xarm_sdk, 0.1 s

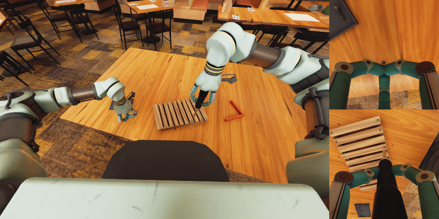R 428 -152 219, -2 3 -100, -87 50 3, 22, tips 0 -17 146, 20 11 147, -16 8 147. L 441 225 36, 0 0 -100, 5 -100 0, 0, tips 0 8 132, 7 -4 132, -7 -4 132. Base. Camera 100 2 597, 58 1 -81, 2 -100 0
right.set_servo_cartesian([428.4, -151.7, 218.8, 178.2, 0.8, -119.8])
right.set_gripper_position(132)
right.move_thumb(0.0, -16.8, 145.6)
right.move_index(19.8, 11.1, 146.6)
right.move_middle(-15.8, 8.0, 146.7)
left.set_servo_cartesian([440.8, 225.0, 35.9, 180.0, 0.0, 3.1])
left.set_gripper_position(0)
left.move_thumb(0.0, 7.8, 132.1)
left.move_index(6.6, -4.2, 132.1)
left.move_middle(-7.3, -3.7, 132.0)
base.move(0.0, 0.0, 0.0)

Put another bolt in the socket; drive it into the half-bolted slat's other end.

right.set_servo_cartesian([428.0, -151.6, 224.2, 178.1, 0.8, -119.8])
right.set_gripper_position(45)
right.move_thumb(2.0, 0.2, 137.6)
right.move_index(-10.1, -5.1, 126.6)
right.move_middle(8.2, -1.0, 132.7)
left.set_servo_cartesian([440.7, 225.1, 39.7, 179.9, 0.0, 3.1])
left.move_thumb(0.0, 4.6, 130.1)
left.move_index(3.6, -0.3, 129.1)
left.move_middle(-3.3, -1.3, 129.2)
base.move(0.0, 0.2, 0.0)
